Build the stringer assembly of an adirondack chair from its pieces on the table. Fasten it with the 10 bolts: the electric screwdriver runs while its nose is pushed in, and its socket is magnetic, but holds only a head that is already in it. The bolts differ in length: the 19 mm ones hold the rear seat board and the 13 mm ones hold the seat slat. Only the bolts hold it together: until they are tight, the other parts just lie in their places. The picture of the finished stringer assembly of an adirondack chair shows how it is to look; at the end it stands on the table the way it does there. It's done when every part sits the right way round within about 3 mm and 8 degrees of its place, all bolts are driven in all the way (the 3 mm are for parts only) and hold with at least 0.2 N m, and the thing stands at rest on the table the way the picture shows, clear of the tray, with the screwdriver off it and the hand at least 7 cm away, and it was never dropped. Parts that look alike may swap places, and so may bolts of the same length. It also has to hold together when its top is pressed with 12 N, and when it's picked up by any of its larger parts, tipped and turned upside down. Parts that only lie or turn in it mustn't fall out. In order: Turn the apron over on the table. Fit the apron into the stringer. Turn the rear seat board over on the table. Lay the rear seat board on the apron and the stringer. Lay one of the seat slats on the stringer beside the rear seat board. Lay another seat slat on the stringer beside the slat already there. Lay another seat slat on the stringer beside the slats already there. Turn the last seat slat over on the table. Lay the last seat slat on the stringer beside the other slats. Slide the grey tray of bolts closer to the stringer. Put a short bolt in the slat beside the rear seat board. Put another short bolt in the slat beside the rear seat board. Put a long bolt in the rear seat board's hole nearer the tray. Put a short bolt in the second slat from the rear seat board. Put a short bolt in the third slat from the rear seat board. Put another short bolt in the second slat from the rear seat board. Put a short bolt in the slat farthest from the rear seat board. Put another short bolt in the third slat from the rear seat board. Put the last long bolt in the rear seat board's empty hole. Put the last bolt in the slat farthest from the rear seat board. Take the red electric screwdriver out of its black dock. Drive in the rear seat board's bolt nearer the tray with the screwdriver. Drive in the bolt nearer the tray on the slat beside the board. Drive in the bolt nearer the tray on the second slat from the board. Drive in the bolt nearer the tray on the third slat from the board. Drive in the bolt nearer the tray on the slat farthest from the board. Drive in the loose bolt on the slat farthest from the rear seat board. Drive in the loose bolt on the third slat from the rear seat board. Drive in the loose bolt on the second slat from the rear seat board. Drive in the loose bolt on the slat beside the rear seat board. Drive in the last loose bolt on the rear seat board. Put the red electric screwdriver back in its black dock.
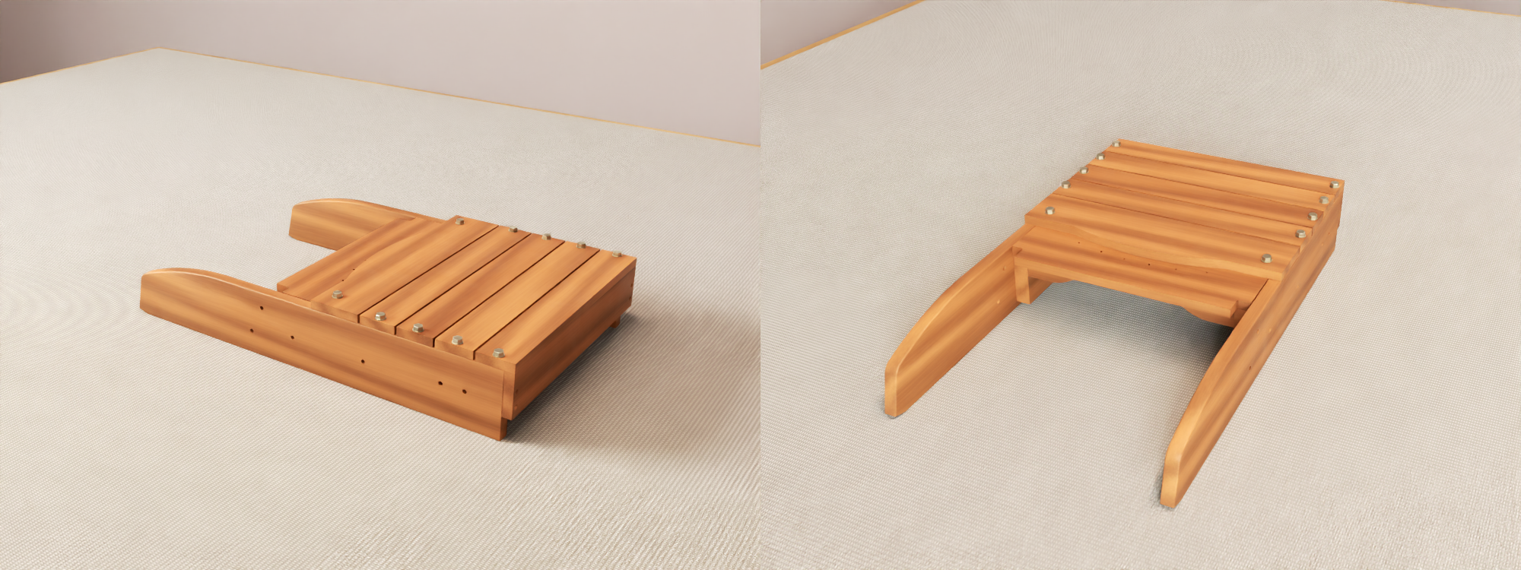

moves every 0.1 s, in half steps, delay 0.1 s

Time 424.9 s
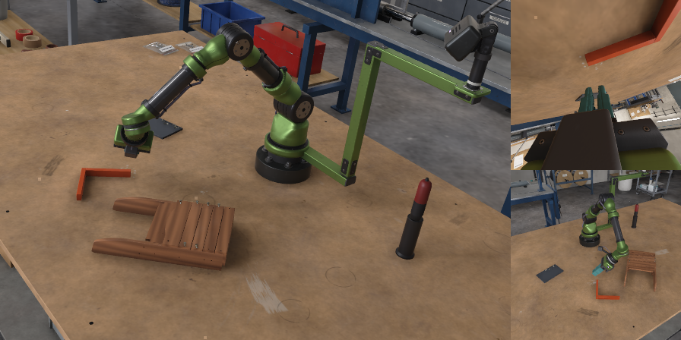C530 R435715635497579561402485514011e495622620

R504528624466572509500
R508524617468570513500
R511520611469570515500
R512516605473570516500
R511510599475568516500
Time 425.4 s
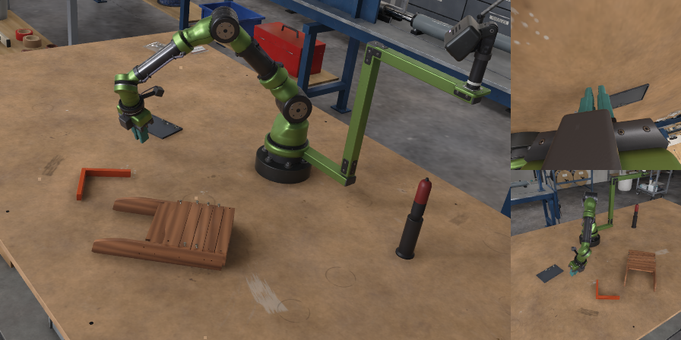C530 R437720663516593533431487571011e490619642

R511508595479564519500
R512506591483560520500
R513502585485556518500
R514500579487552518500
R513500571489548517500
